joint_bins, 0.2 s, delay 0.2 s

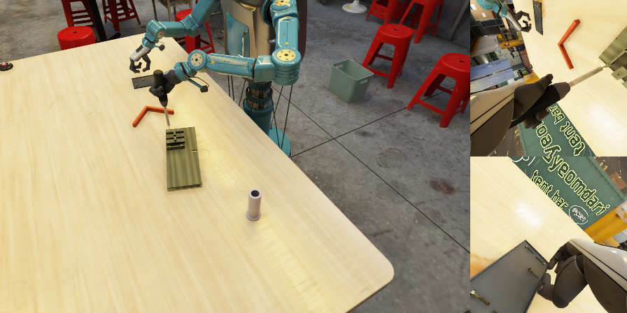R joints 29 31 -25 107 15 -78 36, 546 -256 33, 3 0 -100, 99 -10 3, 3, tips 18 33 106, 18 60 108, 6 43 74. L joints 81 59 -78 107 44 -34 -38, 642 257 208, 84 27 -48, -22 96 15, 0, tips 67 -96 78, 21 -32 74, 4 -29 65. Torso joints 256. Base. Camera 839 1181 833, -36 -61 -71, -87 50 1

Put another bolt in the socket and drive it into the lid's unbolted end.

128 128 128 128 128 128 128 8 128 128 128 128 128 128 128 128 128 127 128 128 127 128 129 128 0 128 128 128 128 128 128 128 128 128 128 128 128 128
